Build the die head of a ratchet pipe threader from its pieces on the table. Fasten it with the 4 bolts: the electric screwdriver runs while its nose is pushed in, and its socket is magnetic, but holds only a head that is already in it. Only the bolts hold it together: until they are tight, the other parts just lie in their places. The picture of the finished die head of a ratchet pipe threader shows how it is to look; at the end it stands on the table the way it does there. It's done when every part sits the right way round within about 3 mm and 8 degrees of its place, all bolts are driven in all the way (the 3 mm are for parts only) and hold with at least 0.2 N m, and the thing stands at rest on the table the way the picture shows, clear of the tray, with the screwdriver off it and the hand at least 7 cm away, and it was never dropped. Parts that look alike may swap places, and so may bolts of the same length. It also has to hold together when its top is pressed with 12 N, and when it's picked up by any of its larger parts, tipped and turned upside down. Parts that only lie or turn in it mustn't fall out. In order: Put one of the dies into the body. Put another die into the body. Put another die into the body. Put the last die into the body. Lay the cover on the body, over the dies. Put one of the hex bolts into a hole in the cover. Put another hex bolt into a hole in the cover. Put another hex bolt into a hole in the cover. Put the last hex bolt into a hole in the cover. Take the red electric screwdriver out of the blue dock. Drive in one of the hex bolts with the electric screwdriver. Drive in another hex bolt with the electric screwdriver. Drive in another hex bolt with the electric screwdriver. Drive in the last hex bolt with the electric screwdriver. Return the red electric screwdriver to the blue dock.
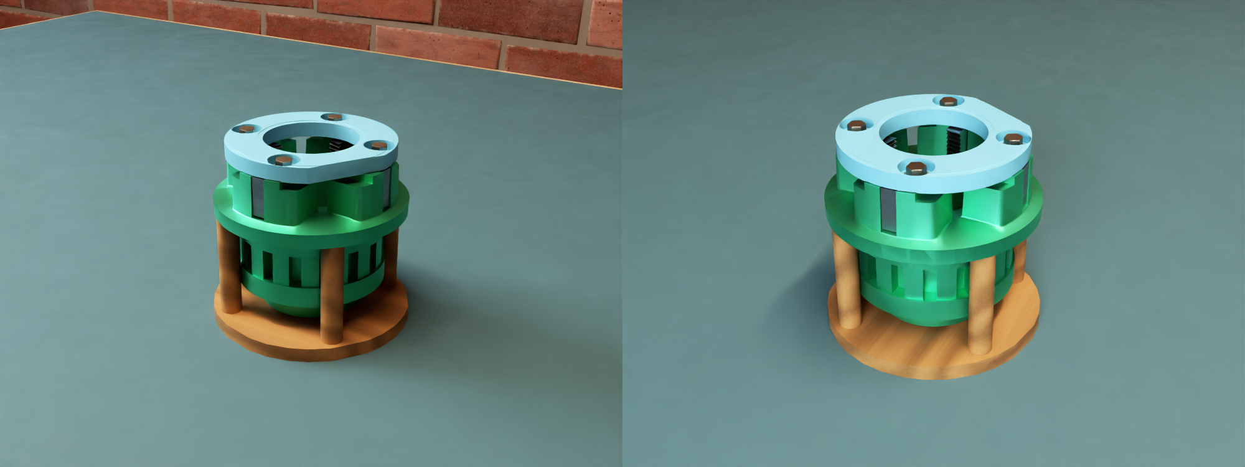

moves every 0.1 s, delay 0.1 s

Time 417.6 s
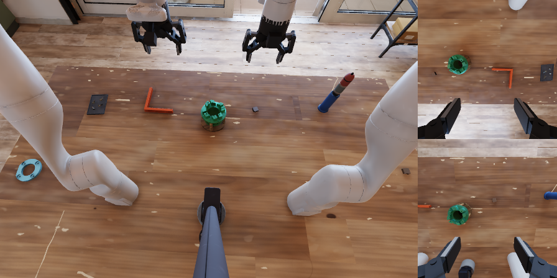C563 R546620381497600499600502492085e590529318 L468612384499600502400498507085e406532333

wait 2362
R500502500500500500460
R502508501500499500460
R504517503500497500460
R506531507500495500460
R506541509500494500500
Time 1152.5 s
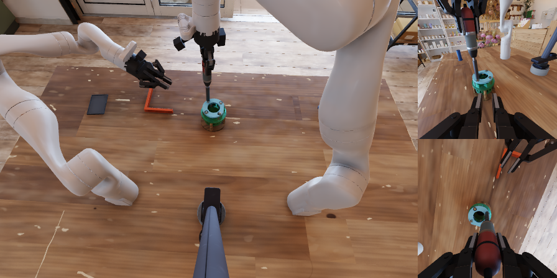C563 R500629385501600498482502598032e545539320 L462653391585536461456506410017e346598363

hold
hold
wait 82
R500500499
R500500499500500501500
R501501499
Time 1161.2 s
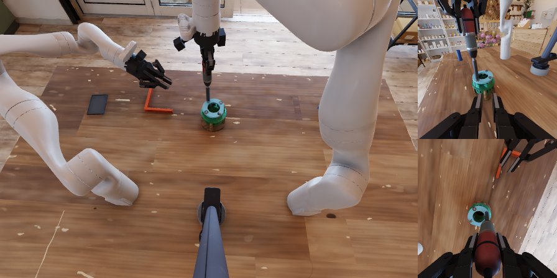C563 R500630385501600498482502598032e545538320 L462653391585536461456506410017e346598363

R501501500501500501500
R501503500
R500503499
R501504499
R501506500
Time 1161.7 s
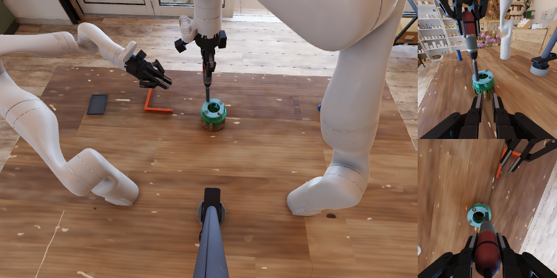C563 R501631385500600499482501598032e546538320 L462653391585535461456506410017e346598363

R500505500
R500506500
R500508499
R500508500
R500508500
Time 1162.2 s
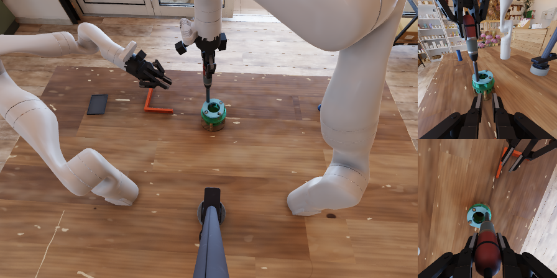C563 R501633385500600499482501598032e546538320 L462653391585536461456506410017e346598363

hold
hold
R501507500
hold
R501508500
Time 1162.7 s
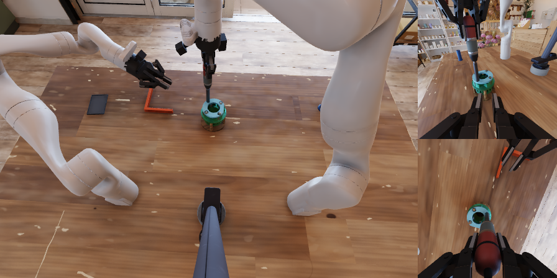C563 R501633385500600499482501598032e546538320 L462653391585536461456506410017e346598363

hold
hold
R500508499500500500500
hold
hold
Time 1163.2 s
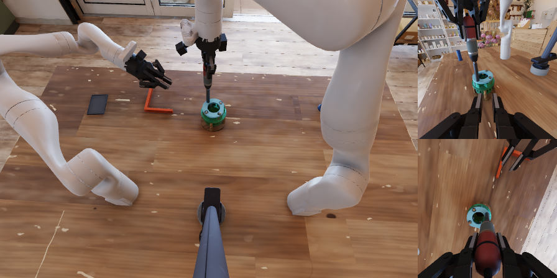C563 R501633385500600499482501598032e546538320 L462653391585536461456506410017e346598363

hold
hold
R500507500
hold
R500508500
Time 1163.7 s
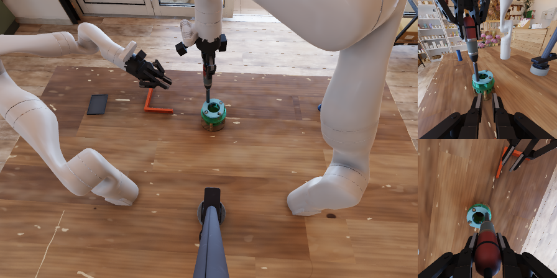C563 R501633385500600499482501598032e546538319 L462653391585536461456506410017e346598363

hold
hold
hold
hold
R500508500
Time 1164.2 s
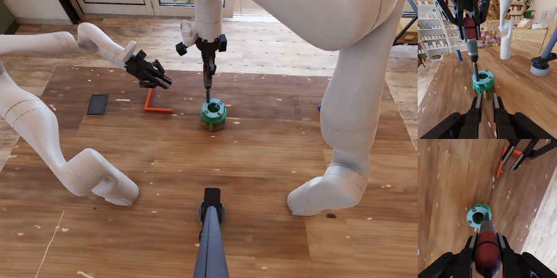C563 R501634385500600499482501598032e546538320 L462653391585536461456506410017e346598363

hold
hold
hold
hold
hold
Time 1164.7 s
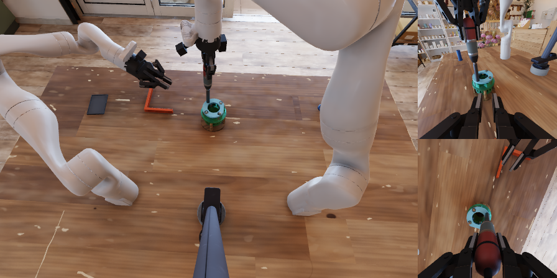C563 R501634385500600498482502598032e546538320 L462653391585536461456506410017e346598363

hold
hold
hold
hold
hold
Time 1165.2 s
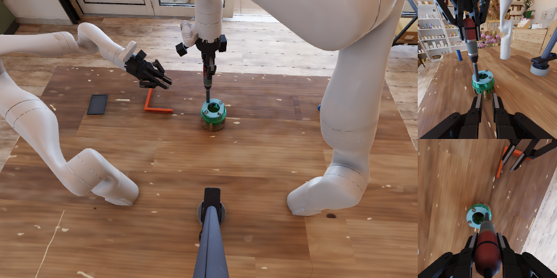C563 R501634385500600499481501598032e546538320 L462653391585536461456506410017e346598363

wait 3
R500507500
hold
hold
R500507499
hold
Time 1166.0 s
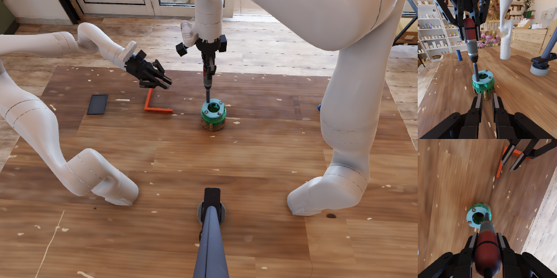C563 R501634385500600499482501598032e546538320 L462653391585536461456506410017e346598363

hold
hold
hold
hold
hold
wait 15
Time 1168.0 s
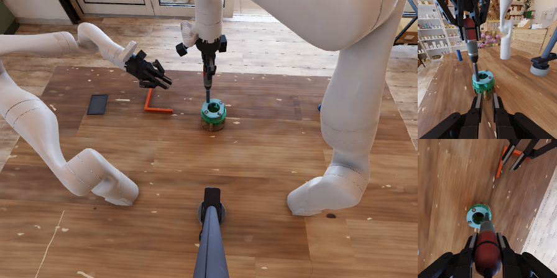C563 R501634385500600499482501598032e546538320 L462653391585536461456506410017e346598363

hold
hold
hold
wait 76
R500504500
R500501500
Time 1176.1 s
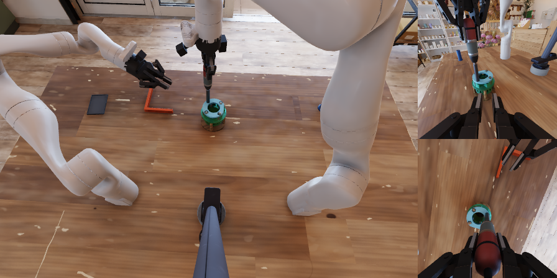C563 R501634385500600499482501598032e546538320 L462653391585536461456506410017e346598363

R500497500
R500494500
R501490499
R502486497
R506488492
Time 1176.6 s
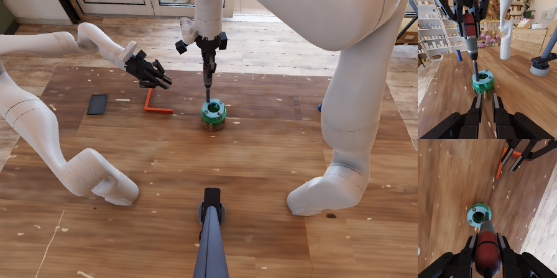C563 R501631384500600499482501598032e547537319 L462653391585536461456506410017e346598363

R511493486
R516495480
R518497477
R519500475
R517500478
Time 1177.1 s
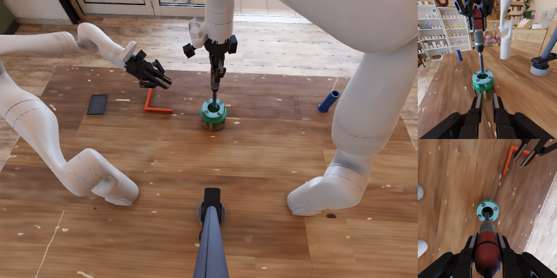C563 R508628375500600499482501598032e554532312 L462653391585535461456506410017e346598363

R511501485
R505502493
R502501497
hold
hold
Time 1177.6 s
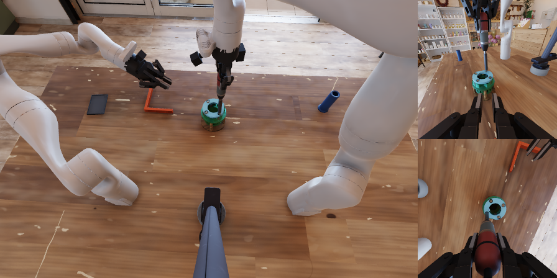C563 R512629369500600499482501598032e559529307 L462653391585535461456506410017e346598363

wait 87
R501500500
R501501500
R501503501
R500504501
R500504500
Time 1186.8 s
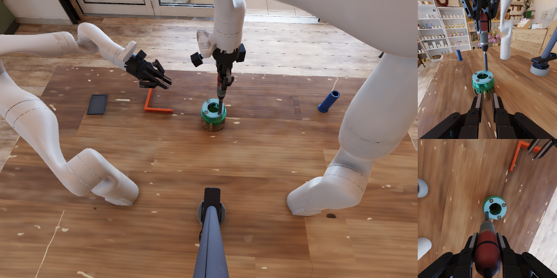C563 R513630370500600499482501598032e559529307 L462653391585536461456506410017e346598363

R499504500
R499507500
R499508500
R499509500
R499509500
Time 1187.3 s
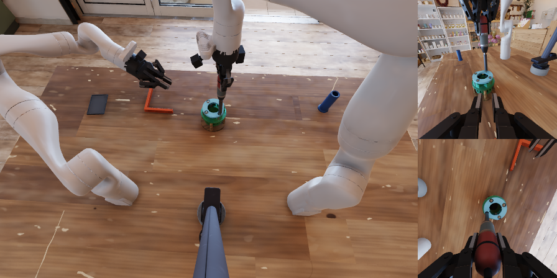C563 R513631370500600498482502598032e558530307 L462653391585536461456506410017e346598363

R499510499
hold
hold
hold
R499511500
hold
hold
hold
R499512499
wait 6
R500513499
hold
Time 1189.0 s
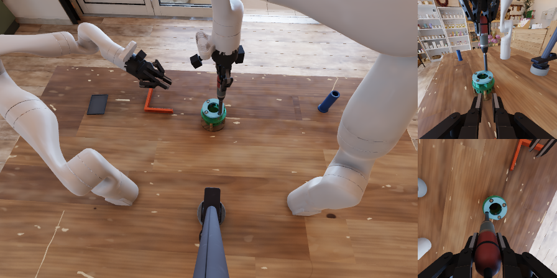C563 R513632370501600498482502598032e558530308 L462653391585536461456506410017e346598363

R499513500
hold
hold
hold
R500514499
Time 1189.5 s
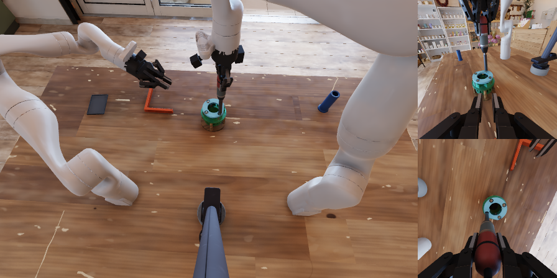C563 R512632370501600498482502598032e558530308 L462653391585536461456506410017e346598363

hold
R499514499
hold
R499515499
hold
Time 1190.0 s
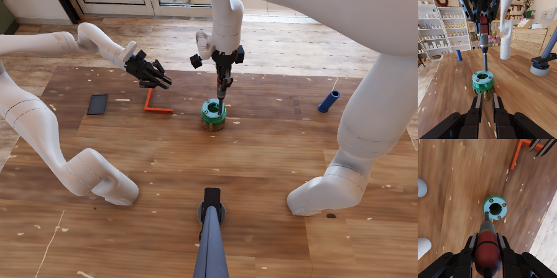C563 R513632370501600498482502598032e558530308 L462653391585536461456506410017e346598363

R500515499
hold
hold
hold
R499515499
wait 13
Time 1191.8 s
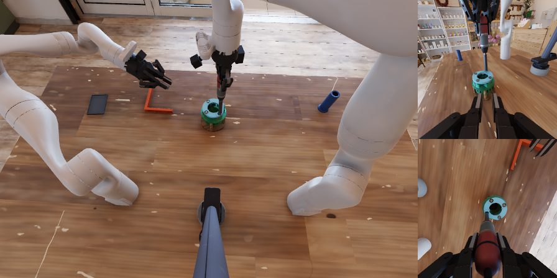C563 R513632370501600498482502598032e558530308 L462653391585536461456506410017e346598363

hold
R501514499
hold
hold
hold
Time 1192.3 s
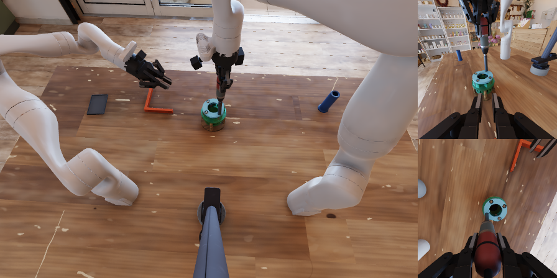C563 R512633370500600498482502598032e558530308 L462653391585536461456506410017e346598363

hold
R501510499
hold
hold
hold
